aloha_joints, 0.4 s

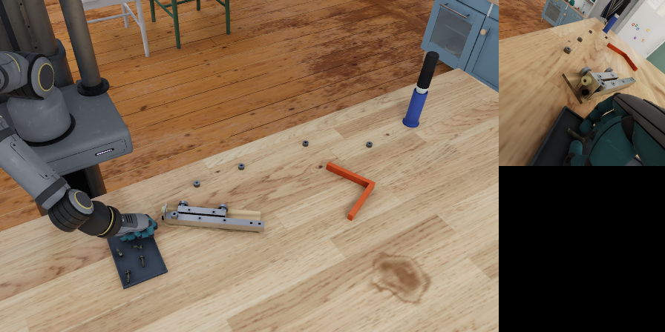R joints 38 54 46 101 3 41 -85, 448 104 1, -15 2 -99, 15 99 0, 6, tips 15 26 91, 15 53 91, 5 36 62. Torso joints 480. Base. Camera 1115 5 846, -62 36 -70, 49 87 1
[0.666, 0.944, 0.805, 1.769, 0.052, 0.712, -1.489, 0.07, 0.015, 0.026, 0.091, 0.015, 0.053, 0.091, 0.005, 0.036, 0.062, 0.480, 0.000, 0.000, 0.000]

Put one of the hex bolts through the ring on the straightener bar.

[0.668, 0.943, 0.804, 1.772, 0.051, 0.711, -1.490, 0.00, 0.015, 0.031, 0.089, 0.015, 0.049, 0.089, 0.005, 0.036, 0.058, 0.480, 0.000, 0.000, 0.000]
